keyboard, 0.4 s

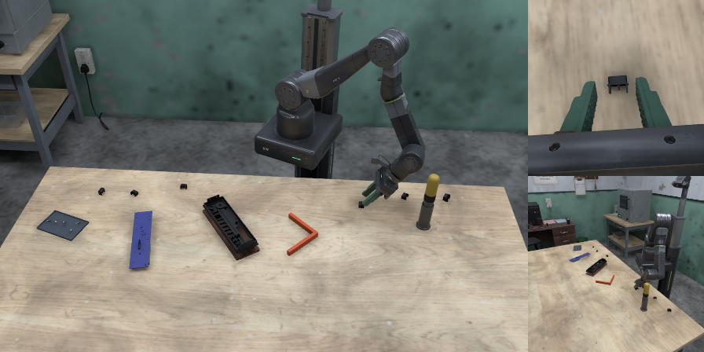R 336 1303 1453, -57 82 8, 14 0 99, 39. Base. Camera 1344, -1 64 77, 100 2 0

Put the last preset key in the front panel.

> a2 f18
